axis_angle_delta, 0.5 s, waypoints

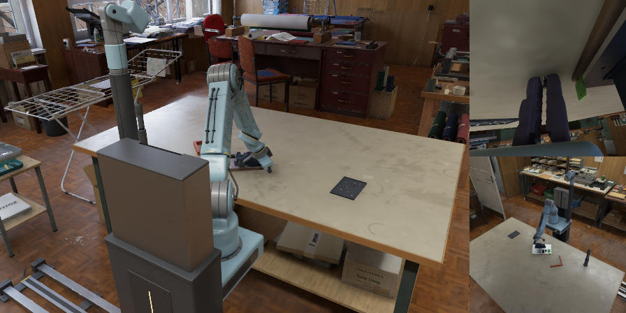R 578 86 777, 36 -26 -90, 65 76 3, 6. Base. Camera -696 -570 1543, 75 49 -44, 54 -84 -2

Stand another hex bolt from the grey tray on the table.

gripper: 2.1
base: 0.0 0.0 0.0
